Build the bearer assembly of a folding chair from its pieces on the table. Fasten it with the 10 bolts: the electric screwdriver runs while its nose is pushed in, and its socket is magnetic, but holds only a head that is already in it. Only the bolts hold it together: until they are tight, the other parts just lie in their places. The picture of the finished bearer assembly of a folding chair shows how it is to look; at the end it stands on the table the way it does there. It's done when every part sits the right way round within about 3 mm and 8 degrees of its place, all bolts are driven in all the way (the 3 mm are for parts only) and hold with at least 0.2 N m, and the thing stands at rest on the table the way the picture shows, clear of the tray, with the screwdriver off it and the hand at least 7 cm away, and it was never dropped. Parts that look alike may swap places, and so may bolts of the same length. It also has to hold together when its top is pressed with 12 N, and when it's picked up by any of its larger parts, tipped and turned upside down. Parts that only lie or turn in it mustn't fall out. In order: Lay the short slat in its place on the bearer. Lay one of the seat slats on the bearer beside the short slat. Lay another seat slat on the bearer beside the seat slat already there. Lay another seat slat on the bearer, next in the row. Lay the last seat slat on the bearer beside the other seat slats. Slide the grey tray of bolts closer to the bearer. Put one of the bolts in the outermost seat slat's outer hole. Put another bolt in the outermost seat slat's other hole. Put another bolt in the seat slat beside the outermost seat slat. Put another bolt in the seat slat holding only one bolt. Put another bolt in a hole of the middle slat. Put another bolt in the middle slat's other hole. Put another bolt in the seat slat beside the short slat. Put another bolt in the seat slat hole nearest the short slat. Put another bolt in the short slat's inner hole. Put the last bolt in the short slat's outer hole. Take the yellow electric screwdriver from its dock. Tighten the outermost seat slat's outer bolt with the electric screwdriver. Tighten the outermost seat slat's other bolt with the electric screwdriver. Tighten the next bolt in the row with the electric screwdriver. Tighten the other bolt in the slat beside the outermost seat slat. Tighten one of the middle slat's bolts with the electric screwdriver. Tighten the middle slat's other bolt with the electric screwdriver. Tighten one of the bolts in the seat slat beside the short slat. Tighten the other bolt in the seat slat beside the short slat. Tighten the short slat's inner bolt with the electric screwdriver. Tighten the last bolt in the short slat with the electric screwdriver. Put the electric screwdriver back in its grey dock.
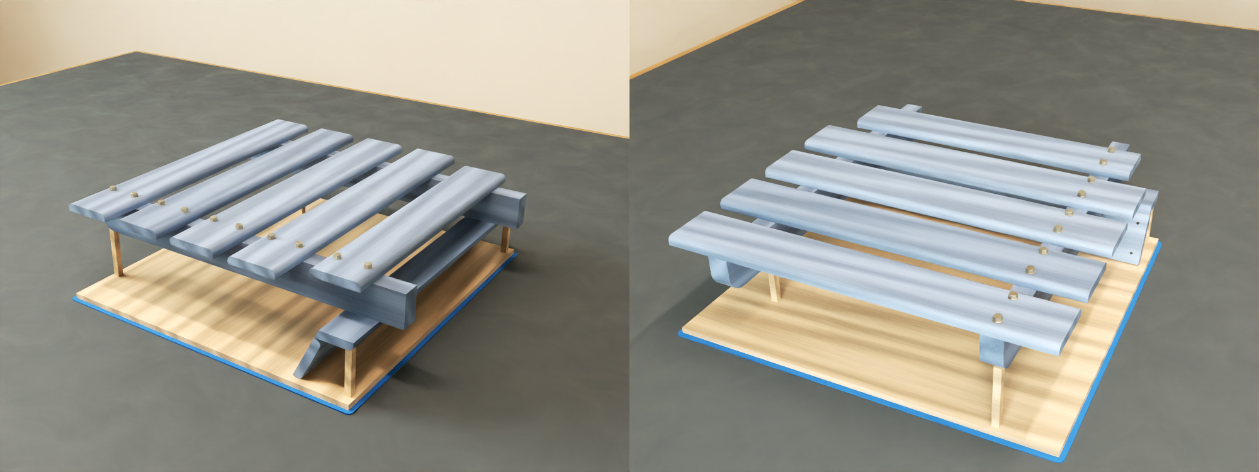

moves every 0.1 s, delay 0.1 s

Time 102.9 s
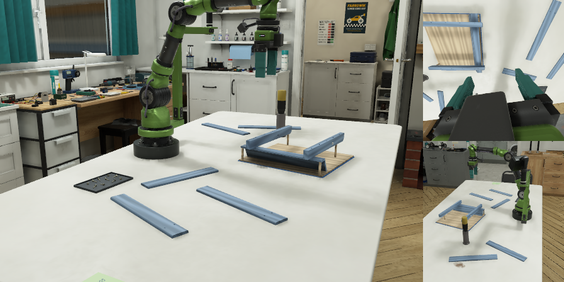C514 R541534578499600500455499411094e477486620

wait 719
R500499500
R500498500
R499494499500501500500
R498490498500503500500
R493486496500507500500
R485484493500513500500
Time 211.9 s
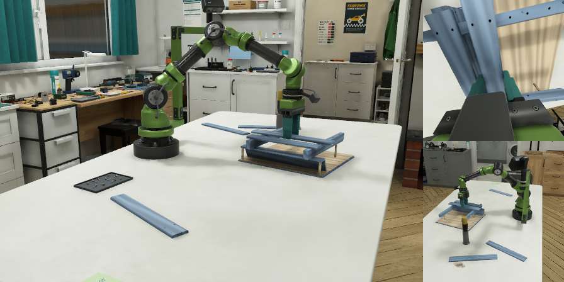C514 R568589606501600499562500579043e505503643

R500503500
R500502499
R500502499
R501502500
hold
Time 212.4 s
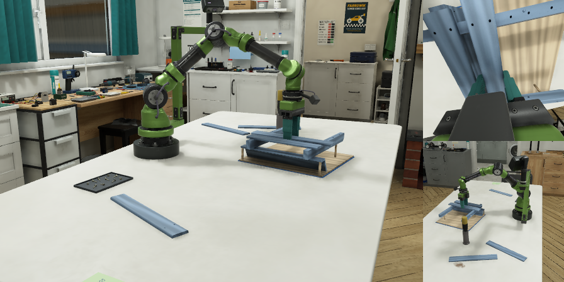C514 R568590606501600499561500579043e505503643

R501502501
hold
hold
hold
R501503500
hold
hold
R501503500500500500500
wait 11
R500502501501500499500
R500500501502500499500
R500499501503500498500
R500498501503500498500
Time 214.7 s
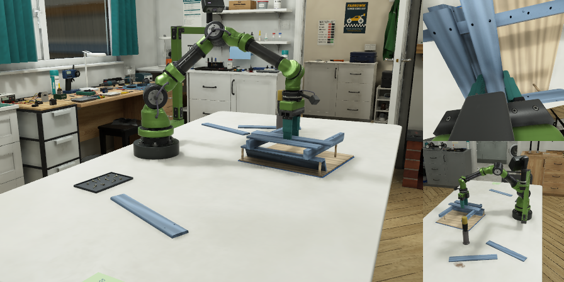C514 R568590606503600502561497579043e505503642

hold
R500500500
R500501500
R500502500
R500502500
R500503499
hold
R501503499
R500504500
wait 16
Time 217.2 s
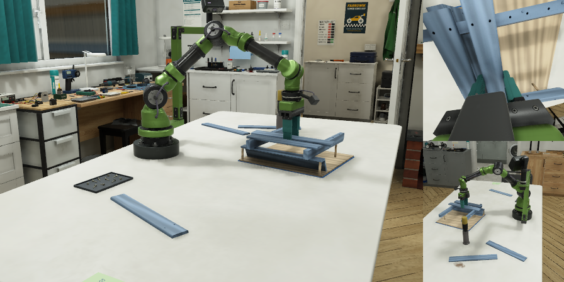C514 R569589606503600503562496579043e505503642

R500503501
R501500501
R501499501
hold
hold
R501501500
R500502500
hold
R500502500
hold
hold
R500503501
hold
R500504500
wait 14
R500503500
R501501500
R501500500
R501499500501500500500
hold
hold
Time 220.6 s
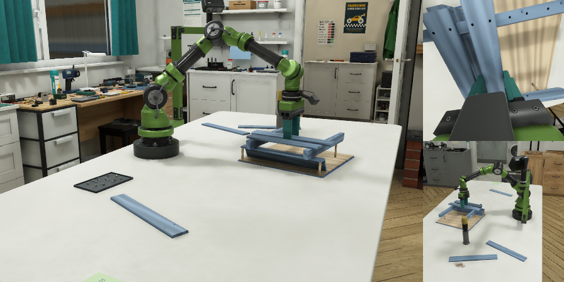C514 R569589606503600504562495578043e505503641

R500501500
hold
R500502499
R499502499
hold
R500503499
R500502500
R499502501
R500503501
hold
R500503500
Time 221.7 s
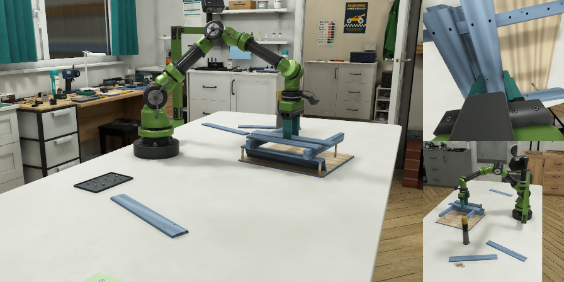C514 R568590606503600503561496579043e505503642

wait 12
R500502500
R500501500
R500499500
R500498499
R500497499
R500498500
hold
hold
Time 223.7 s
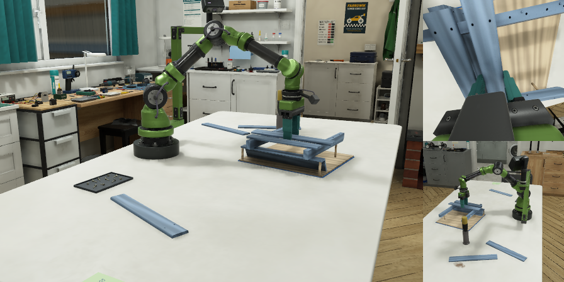C514 R568589606503600504561495579043e505502641

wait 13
R500500500499500500500
R500499500498500501500
R500499500498499502500
R500499500498499502500
R499500500498500501500
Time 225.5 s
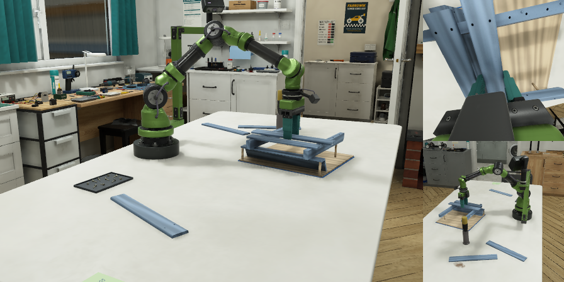C514 R569589606502600501561498579043e505503642

R499501500
R500502500
R500503500
R500503500
R499503499
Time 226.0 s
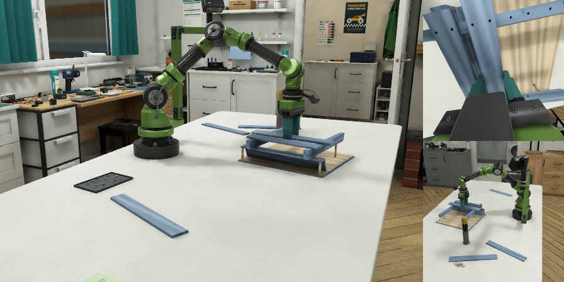C514 R568589606501600500561500579043e505503643

R500502499
R501501499
R501501500
R499501501
hold
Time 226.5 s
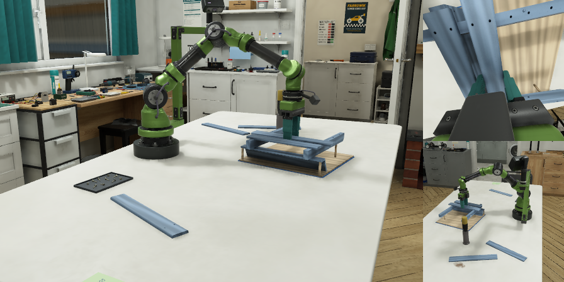C514 R568590606501600500561500579043e505503643

R500502500
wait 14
R500501500
R500500500
R500499500
R500497500
R500497500502500499500
R501498500503500497500
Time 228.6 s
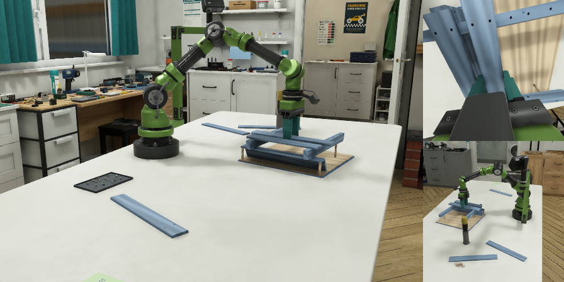C514 R568589606502600501561498579043e505503643

R501499500503500498500
hold
hold
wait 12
R500500500498500500500
R500499500497500501500
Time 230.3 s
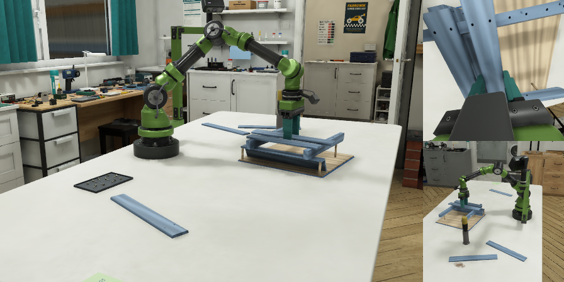C514 R569589606503600503561496579043e505502642

R500499500497500501500
hold
R500501501
R500502500500500501500
R500503500
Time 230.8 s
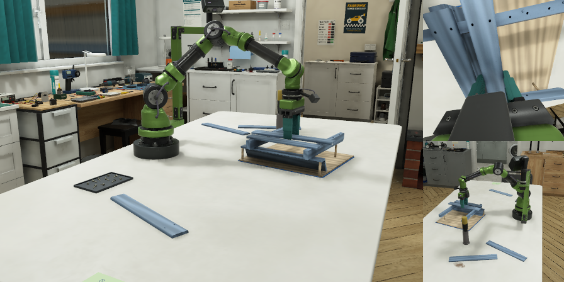C514 R569589606502600500561499579043e505503643

R499503499
R499502499
hold
R501501500
R501501501
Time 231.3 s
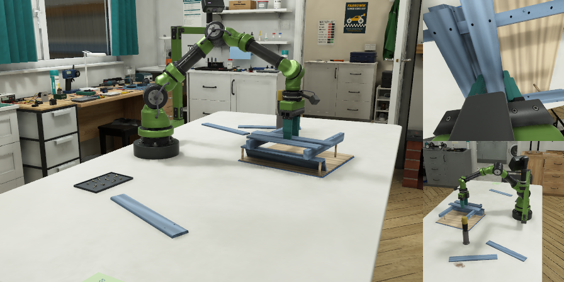C514 R568590606501600500561499579043e505503643

R500501501
R499501501
R500501500
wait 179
R500501500500500499514
R500501500500500499506
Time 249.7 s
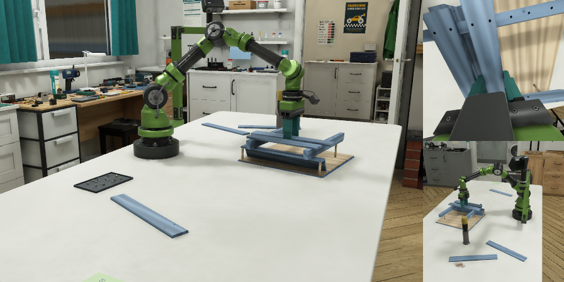C514 R568590606501600500561500579043e505503643

R500501500500500500500
hold
hold
hold
hold
R500498500
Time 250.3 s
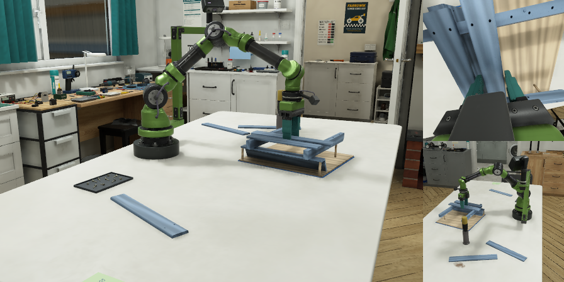C514 R568590606502600500561499579049e505503643

R499495499
R498491498
R495488495500500500513
R489487488500501500500
R482487481
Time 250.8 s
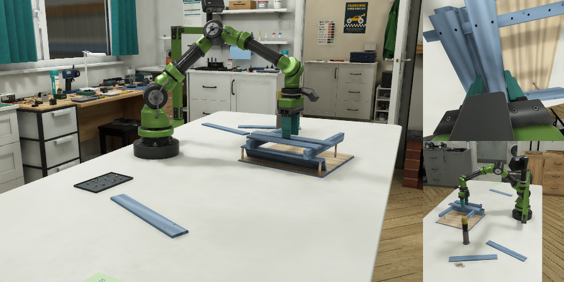C514 R567586605502600499561499579049e503501642

R475487474500502500500
R469488468500502500500
R466489463500502500500
R465490461500502501500
R464492461500503501500
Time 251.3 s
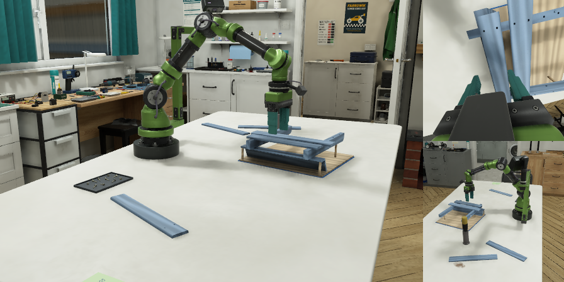C514 R551580589502600500564499577062e495494636

R463494463
R463496462500502500500
R463499461500503501500
R463502462
R462504462500502500500
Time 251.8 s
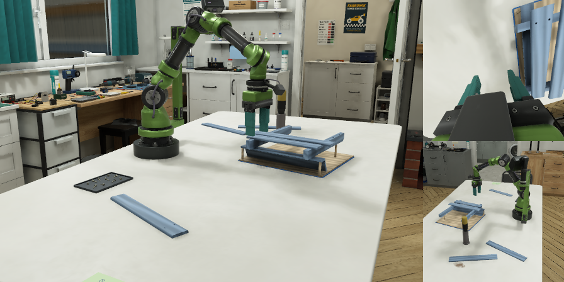C514 R531577568501600500568499574062e490491627

R464506461500503500500
R465508461
R464509463500502501500
R462510464499503500500
R462509463499503500500
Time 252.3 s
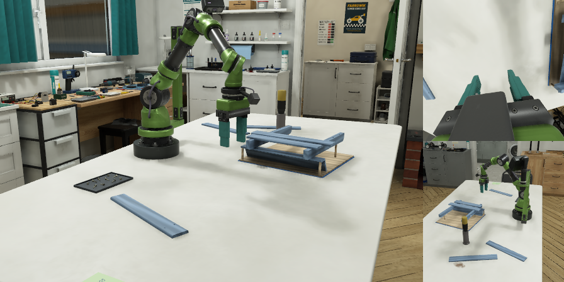C514 R511581548501600501571499571062e489494615

R463508463
R465508464500502501500
R466510465500503500500
R464514465
R463517464499502500500
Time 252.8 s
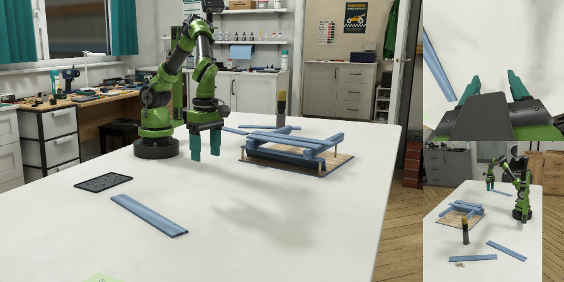C514 R491587529501600501574499568062e487501599

R465519464499503501500
R466520465
R465521465500502500500
R464521464499503500500
R465521465499503500500
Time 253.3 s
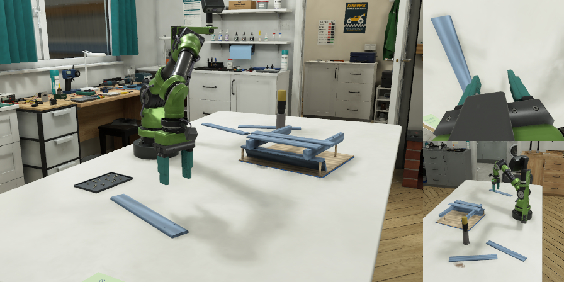C514 R472597510500600501576499564062e480514580

R470519468
R477517475499501500500
R484513482499501500500
R492509490
R497504496
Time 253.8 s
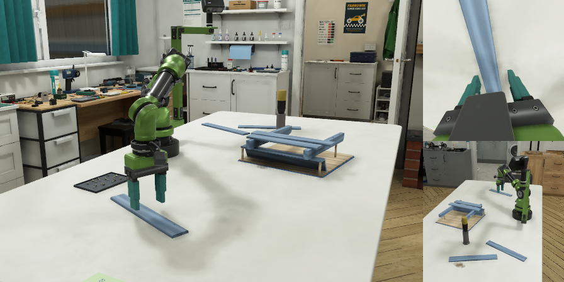C514 R458606497500600501578499562062e472526570

hold
R500500500
hold
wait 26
R500501500
R501504499
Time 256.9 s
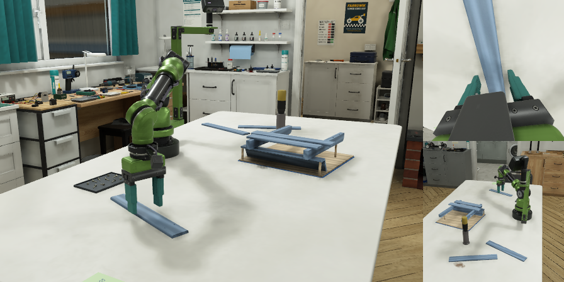C514 R458607497500600500578500562062e472526570

R501507499
R501508500
R501507500
R501506500
hold
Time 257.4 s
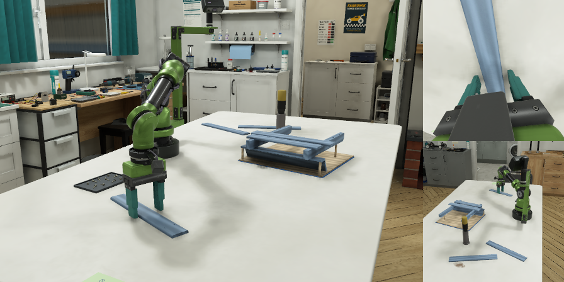C514 R459610496500600500578500562062e472528569

R500502500
R500501500500500500460
R500501500500500500460
R500501500500500500460
R500501500501500500460
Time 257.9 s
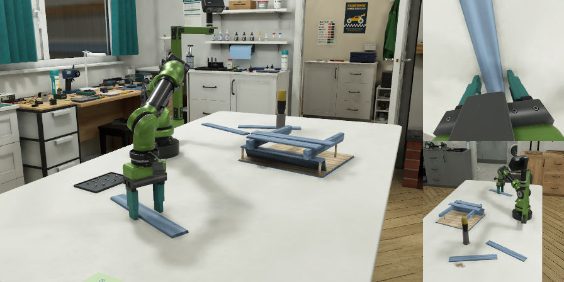C514 R459611496500600500578500562045e472528569

hold
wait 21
R500500501
R500498501
R502495502500499500500
R505491505500496500500
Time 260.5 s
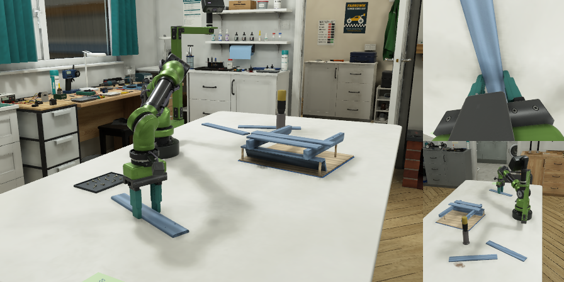C514 R459610497500600501578499562043e472528569

R511486512500491500500
R518482519500484500500
R523480525500479500500
R527479530500475500500
R531480531500473500500
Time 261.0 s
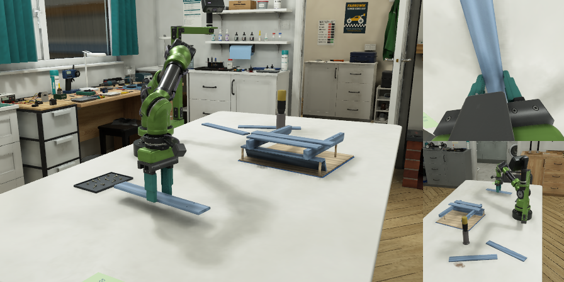C514 R470601508501600500555500584043e478514579

R534481530501472501500
R536481530501471501500
R537481531501471500500
R536480533501472500500
R537480536501472500500
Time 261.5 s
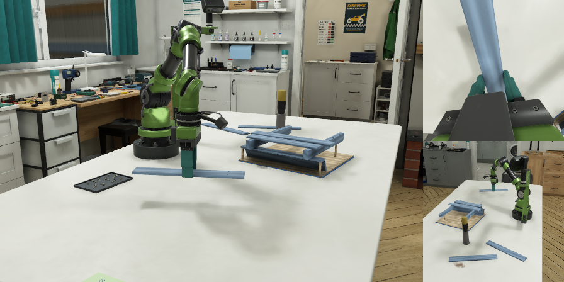C514 R489590524500600501504499600043e482501595

R537483537500472500500
R537487537500471500500
R536490537501471500500
R535492537501472500500
R535493538501472500500
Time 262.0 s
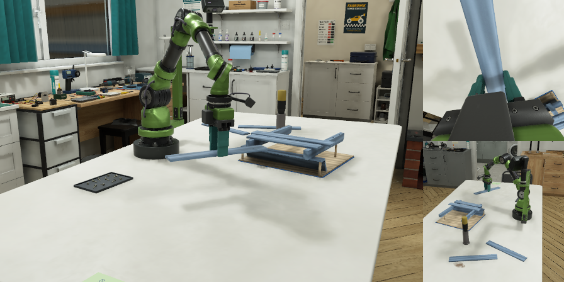C514 R509583544499600501453499588043e481492609

R536494538500472500500
R536494538500472500500
R534493537501472499500
R532492537501472500500
R534490536500472500500
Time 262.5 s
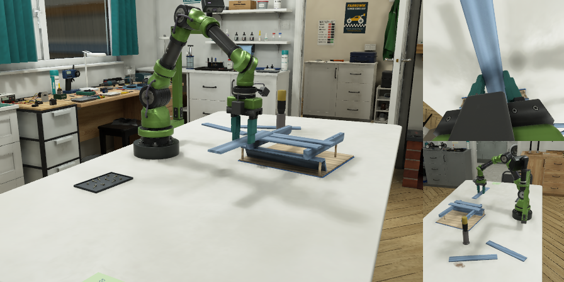C514 R527580564499600501414499552043e481489617

R535491536500472500500
R535493538500471500500
R535497540501471500500
R536500540501472500500
R535503539500472500500
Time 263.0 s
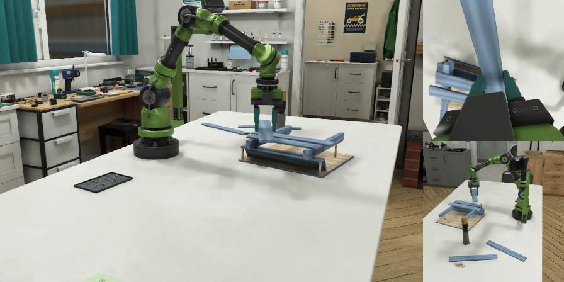C514 R546577585498600501400498501043e486490622

R535505539500472499500
R535507538500472499500
R534507538500472500500
R532508538500472500500
R531509537501472499500
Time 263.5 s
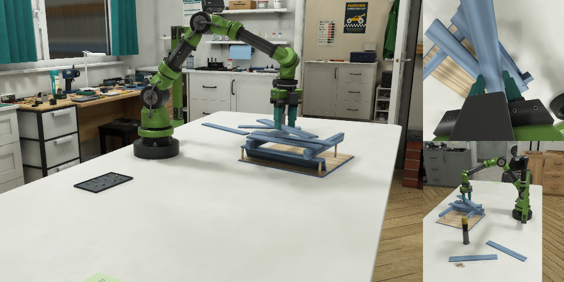C514 R565581605498600500413498450043e495496625

R530510533501474499500
R527510529500478500500
R520510522500483500500
R512510513500489499500
R506508506500495499500
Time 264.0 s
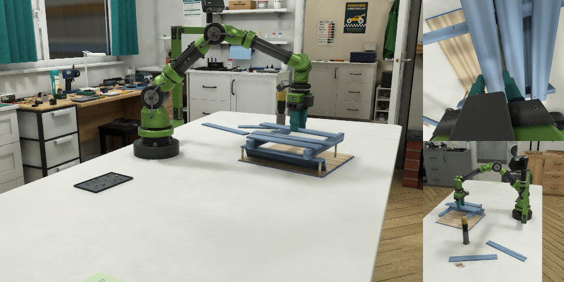C514 R577586618499600500437499422043e504503627

Re502503497
R501501500
R500501499500500500500
hold
hold
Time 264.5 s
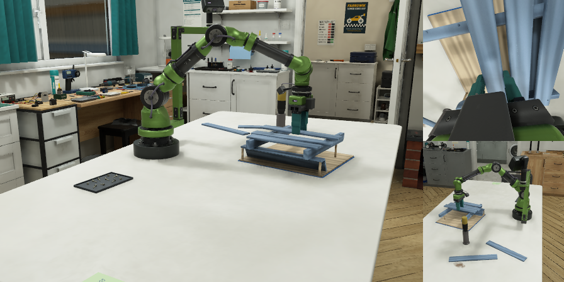C514 R578587619499600500439499421043e505504626

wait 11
R500501500
R499503500
R499504500
R500503500
R500503500
R500503500
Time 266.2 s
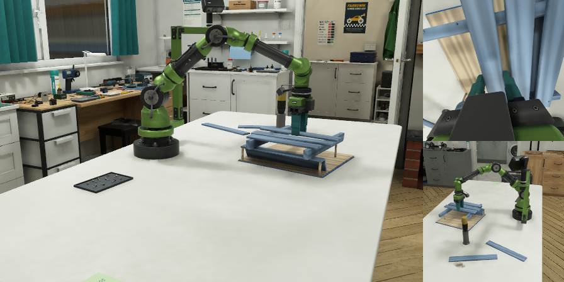C514 R577589619499600500439499421043e505504626

R499502500
R499502500500500500500
hold
R501501500
hold
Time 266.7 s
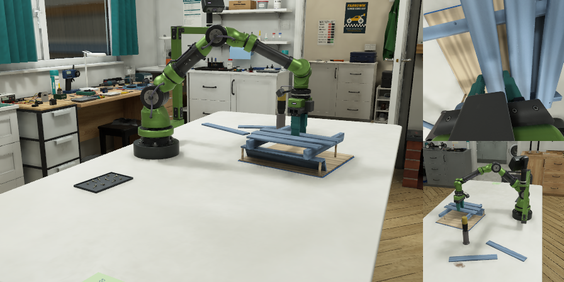C514 R577590619499600499439499421043e505504626

R500502501
R500502500
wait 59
R500502500500500500514
R500502500500500500506
hold
hold
hold
R500498500
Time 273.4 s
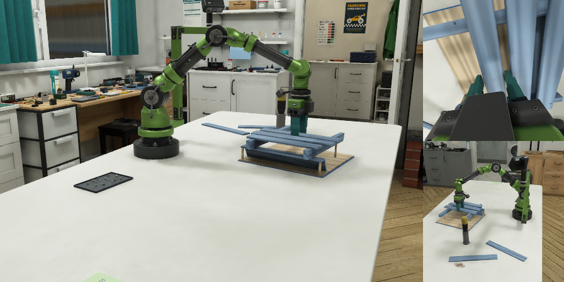C514 R577590619499600500439499421049e505504626

R499495500
R499491501500499500500
R498489504500497500513
R496487512500493500500
R491487520500487500500
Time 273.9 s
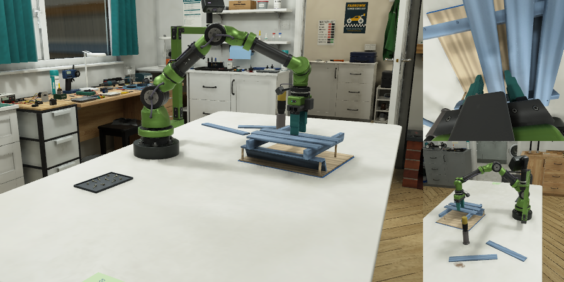C514 R576586620500600500441499419049e503502627

R485486531500480500500
R481487540499475500500
R478488544499471501500
R476490545500470501500
R476490546500470501500
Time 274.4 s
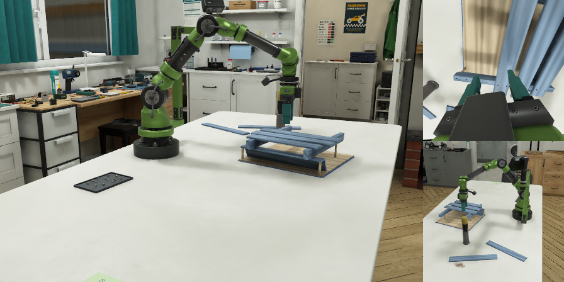C514 R567579639500600499481498402062e494493633

R477492546500470500500
R479495545500470500500
R479499544500470501500
R478503544500470501500
R477505544500470501500
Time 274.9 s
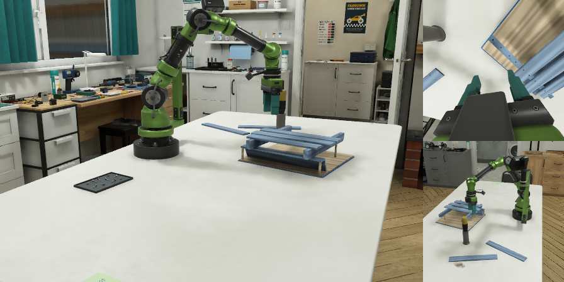C514 R555577664500600498536498407062e488490639

R477506545500470500500
R476507545500470500500
R476508545500470500500
R477510545500470501500
R477511545501470501500
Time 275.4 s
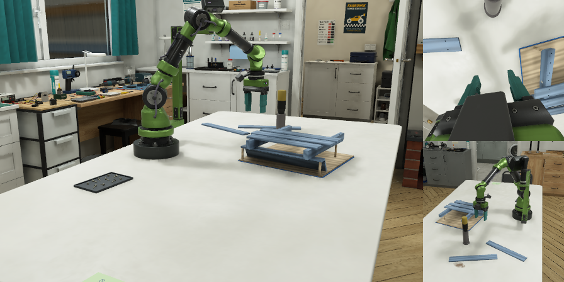C514 R543581688500600498581498441062e489490645

R477513544501470500500
R478514543500470500500
R480515542500470500500
R480519542500470500500
R479522542500470500500
